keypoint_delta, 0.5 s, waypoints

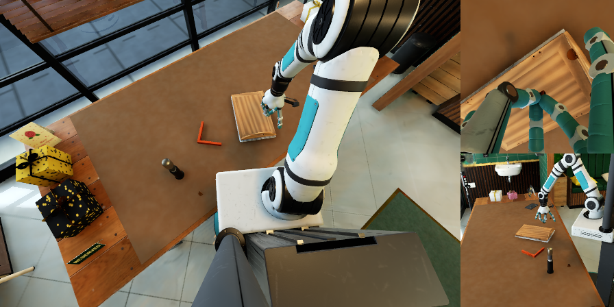R 202 722 523, 0 100 -1, -98 0 -18, 1, tips 0 -7 143, 89 -29 145, 7 6 144, -6 6 144, -89 -29 145. Base. Camera 836, 0 92 38, 100 0 0

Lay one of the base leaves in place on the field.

R514544499497499500506499502t500502499i500500500m497499499r503499499l500500500 B500500500
